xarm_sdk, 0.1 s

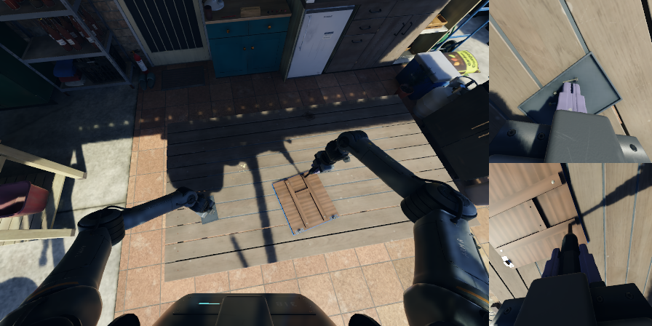R 503 -376 190, -1 0 -100, 99 16 -1, 29. L 302 196 17, -8 -11 -99, -85 52 1, 2. Base. Head 0 69. Camera 216 0 1003, 36 0 -93, 0 -100 0
right.set_servo_cartesian([502.7, -376.1, 190.1, -179.7, -0.1, 99.3])
right.set_gripper_position(262)
left.set_servo_cartesian([301.5, 196.2, 16.8, 179.6, -7.9, -121.3])
left.set_gripper_position(16)
base.move(0.0, 0.0, 0.0)
head.move(0.1, 68.7)

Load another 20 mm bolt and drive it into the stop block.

right.set_servo_cartesian([501.7, -376.1, 185.2, -180.1, 0.2, 99.3])
right.set_gripper_position(0)
left.set_servo_cartesian([300.5, 196.8, 15.6, 179.5, -8.0, -121.3])
left.set_gripper_position(0)
base.move(0.0, -0.1, 0.0)
